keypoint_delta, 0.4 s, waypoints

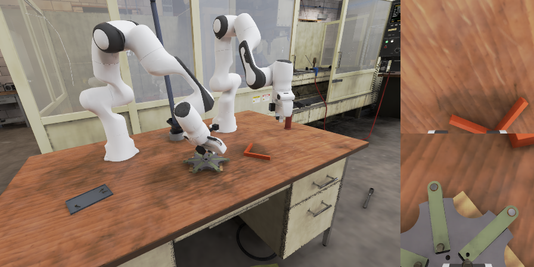R 25 397 816, 37 84 41, 74 0 -67, 8. L 394 302 957, 0 100 0, -3 0 -100, 30. Camera 473, -2 35 94, 100 6 0

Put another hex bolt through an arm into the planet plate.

R500504499506500495494500506 L500500500
